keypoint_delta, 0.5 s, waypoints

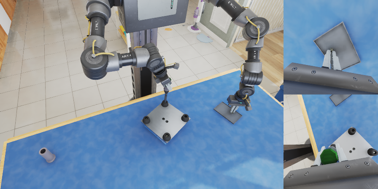R 134 702 671, 41 91 11, 27 0 -96, 32. L 558 911 647, 0 100 0, -99 0 10, 4. Base. Camera 929, -2 75 66, 100 2 0

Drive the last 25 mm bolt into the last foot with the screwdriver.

R500512500509499470492499531 L499499500485500502515500499 B500500500
